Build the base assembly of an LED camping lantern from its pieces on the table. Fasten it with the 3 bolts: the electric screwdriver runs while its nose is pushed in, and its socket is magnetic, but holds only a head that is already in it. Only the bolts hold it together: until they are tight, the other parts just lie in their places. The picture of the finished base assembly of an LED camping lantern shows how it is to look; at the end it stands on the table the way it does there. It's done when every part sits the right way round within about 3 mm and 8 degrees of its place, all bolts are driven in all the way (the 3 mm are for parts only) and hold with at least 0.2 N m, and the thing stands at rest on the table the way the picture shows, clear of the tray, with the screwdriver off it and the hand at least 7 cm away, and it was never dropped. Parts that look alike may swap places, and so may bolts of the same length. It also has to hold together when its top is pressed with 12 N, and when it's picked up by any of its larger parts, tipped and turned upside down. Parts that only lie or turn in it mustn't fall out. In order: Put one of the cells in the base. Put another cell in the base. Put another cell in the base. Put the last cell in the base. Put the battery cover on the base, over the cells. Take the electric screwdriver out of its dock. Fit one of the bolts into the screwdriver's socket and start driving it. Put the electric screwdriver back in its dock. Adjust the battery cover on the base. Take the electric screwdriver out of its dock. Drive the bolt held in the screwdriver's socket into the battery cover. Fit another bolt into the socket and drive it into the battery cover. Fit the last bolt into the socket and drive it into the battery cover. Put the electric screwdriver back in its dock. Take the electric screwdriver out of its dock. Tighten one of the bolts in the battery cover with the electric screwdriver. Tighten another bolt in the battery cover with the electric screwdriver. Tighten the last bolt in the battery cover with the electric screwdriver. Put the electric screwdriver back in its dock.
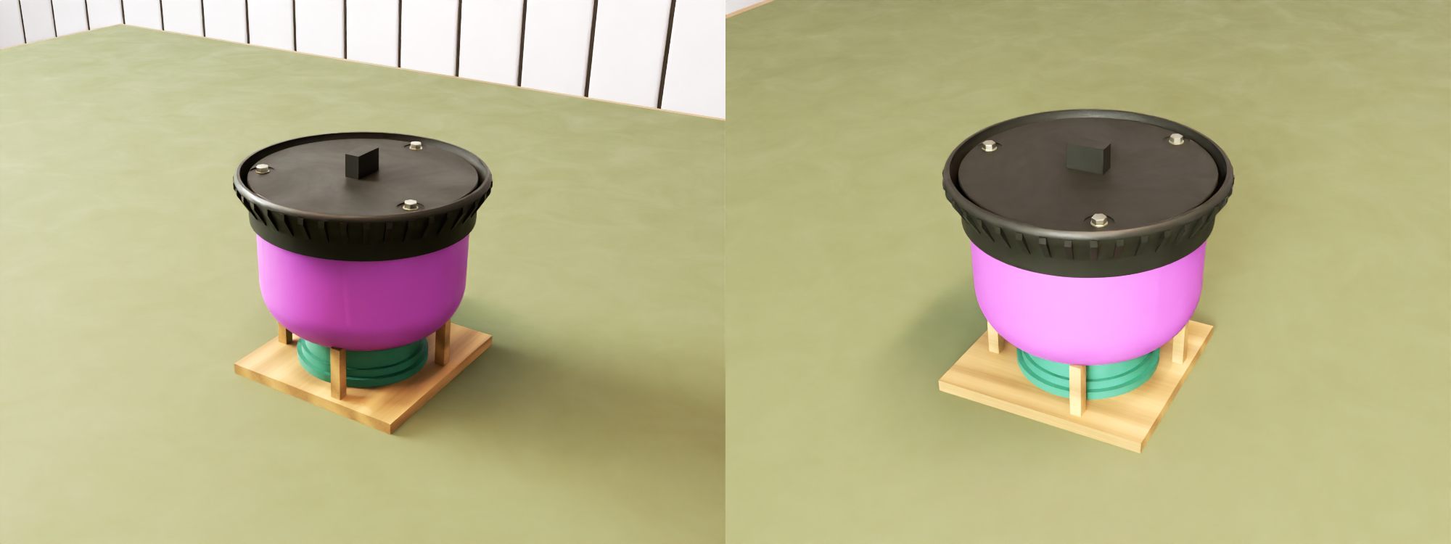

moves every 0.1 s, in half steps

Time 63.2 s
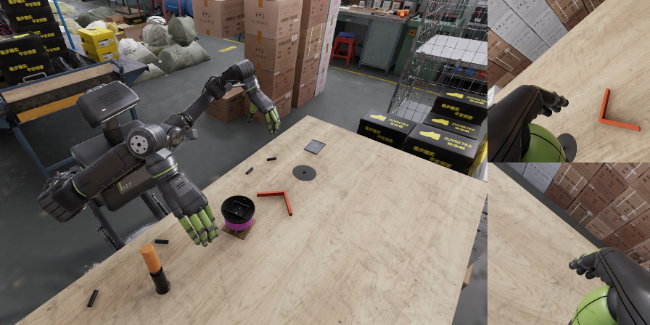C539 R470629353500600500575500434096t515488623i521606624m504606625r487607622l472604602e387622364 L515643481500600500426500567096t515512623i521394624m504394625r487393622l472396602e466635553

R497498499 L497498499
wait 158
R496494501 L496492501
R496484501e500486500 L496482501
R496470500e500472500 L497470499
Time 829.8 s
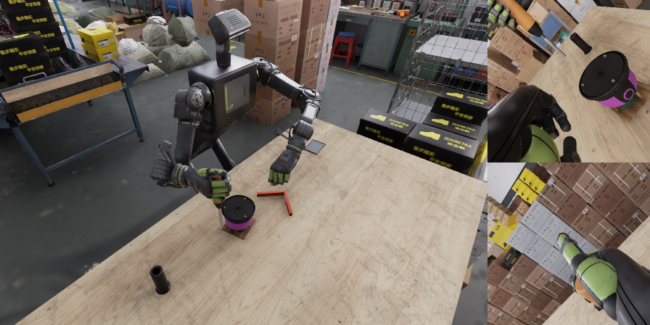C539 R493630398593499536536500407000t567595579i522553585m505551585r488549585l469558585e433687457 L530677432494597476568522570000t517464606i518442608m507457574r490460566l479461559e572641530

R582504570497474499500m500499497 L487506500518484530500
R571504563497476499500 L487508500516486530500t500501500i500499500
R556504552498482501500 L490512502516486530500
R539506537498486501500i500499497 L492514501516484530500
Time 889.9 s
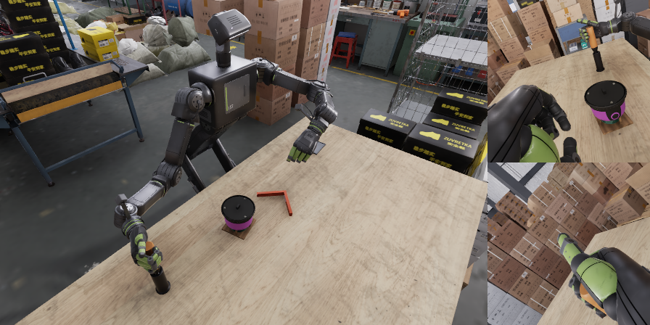C539 R447663352598501480480498402000t566595579i522547581m505543580r489540579l471549580e420685458 L542662450458590492542527587001t517465606i518441608m507457574r490460566l479461559e586638548

R499506503
R501504504
R501504504
R500504504
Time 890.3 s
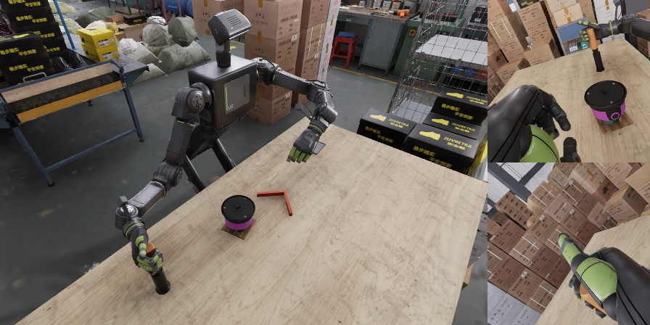C539 R446666352598501480480498402000t566595579i522547581m505543580r489540579l471549580e421685458 L542662450458590492542527587001t517465606i518441608m507457574r490460566l479461559e586638548

R499504503
R501504502
R501506502
R501496502
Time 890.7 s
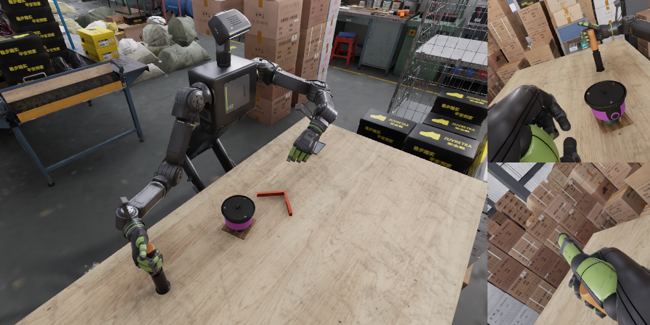C539 R446667352598501479479498402000t566595579i522547581m505543580r489540579l471549579e421685458 L542662451458590492542527587001t517465606i518441608m507457574r490460566l479461559e586638548

hold
R499496503500500500500
hold
hold
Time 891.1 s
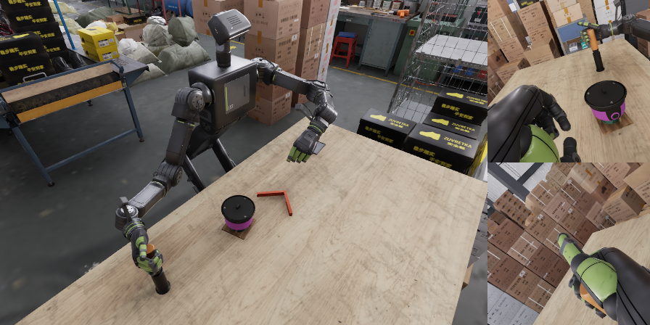C539 R446667352598502479479498402000t566595579i522547581m505543580r489540579l471549579e421685458 L542662450458590492542527587001t517465606i518441608m507457574r490460566l479461559e586638548

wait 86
Rm500500496
Ri500503504m500504506r500502504l500502502
Ri500514516m500520519r499521520l499508507
R501496502499500498500i501528522m500538529r498532524l497517511
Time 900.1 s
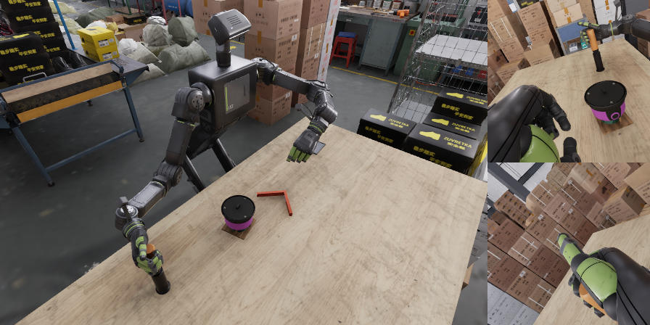C539 R446667352598501479479498402000t566595579i522549583m505545583r489541582l471550581e421685458 L542662450458590492542527587001t517465606i518441608m507457574r490460566l479461559e586638548

Ri501528518m500534523r498530518l498516508
Rt499500500m500521511r499517508l499510504
Ri501509502m500509503r500510503l500505501
Rt499500501m500504501
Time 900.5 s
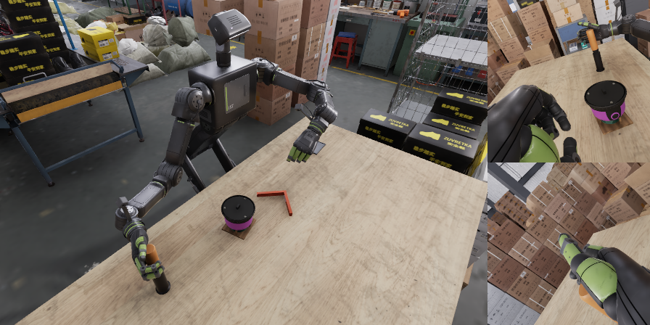C539 R446666352598501479479498402000t565596579i523579604m505582611r487574605l469567591e421685458 L542662450458590492542527587001t517465606i518441608m507457574r490460566l479461559e586638548

Rt499500501
R500498504
hold
hold
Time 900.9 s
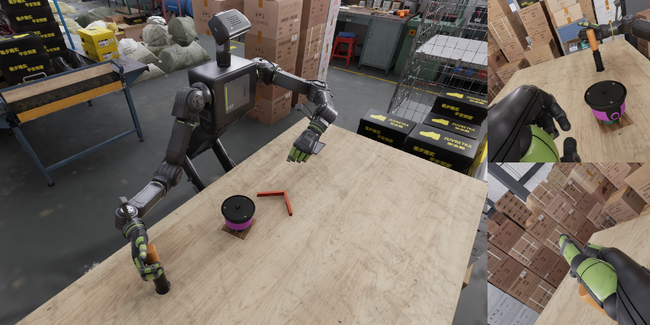C539 R446666352598501479479498402000t564596580i523580605m505584611r487578606l468569591e421685458 L542662450458590492542527587001t517465606i518441608m507457574r490460566l479461559e586638548

Rt499501500
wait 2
R492496501t499501499
R482494498
R478492498
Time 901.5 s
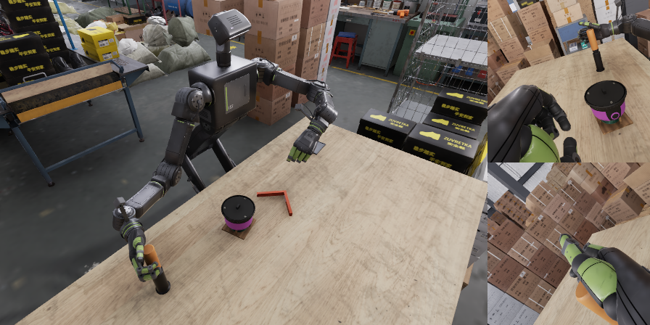C539 R444666352598501479479498402000t563597580i523580605m505584611r487578606l468569591e420685458 L542662450458590492542527587001t517465606i518441608m507457574r490460566l479461559e586638548

R477490500t501499500
R471490502
R465492503
R457494505
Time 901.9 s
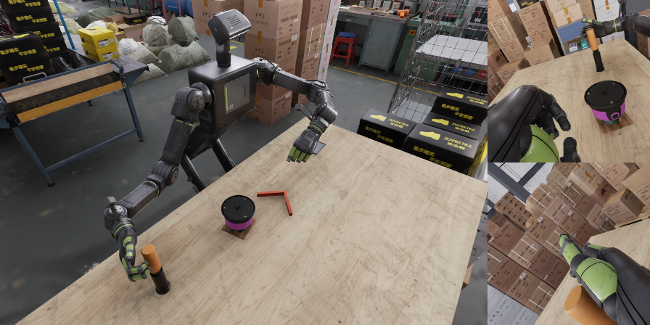C539 R437665352598501479479498402000t564596580i523580605m505584611r487578606l468569591e417683456 L542662450458590492542527587001t517465606i518441608m507457574r490460566l479461559e586638548

R452496509
R443496513
R435496516
R442498515
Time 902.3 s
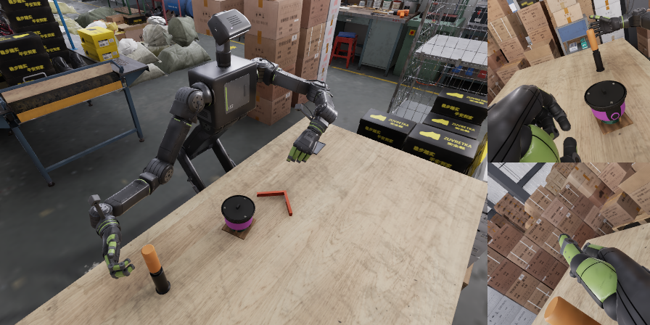C539 R424665354598501479479498402000t564595580i523580605m505584611r487578606l468569591e412680457 L542662450458590492542527587001t517465606i518441608m507457574r490460566l479461559e586638548

R456498512
R478496508
hold
hold
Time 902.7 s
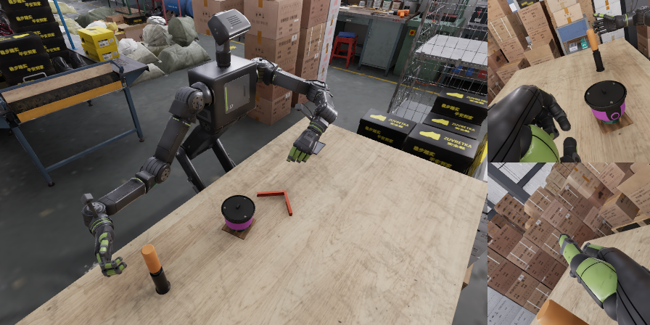C539 R420665355598501479479498402000t564595580i523580605m505584611r487578606l468569591e409678457 L542662450458590492542527587001t517465606i518441608m507457574r490460566l479461559e586638548

hold
hold
hold
hold
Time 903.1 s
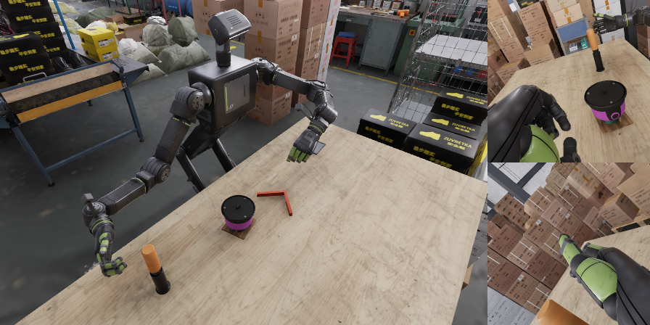C539 R420665355598501479479498402000t564595580i523580605m505584611r487578606l468569591e409678457 L542662450458590492542527587001t517465606i518441608m507457574r490460566l479461559e586638548

hold
hold
hold
hold
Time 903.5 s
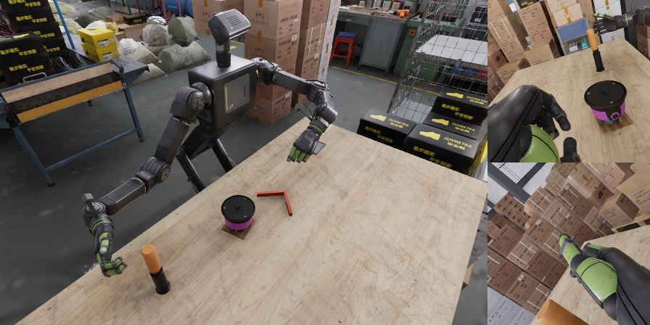C539 R420665355598501479479498402000t564595580i523580605m505584611r487578606l468569591e409678457 L542662450458590492542527587001t517465606i518441608m507457574r490460566l479461559e586638548

done
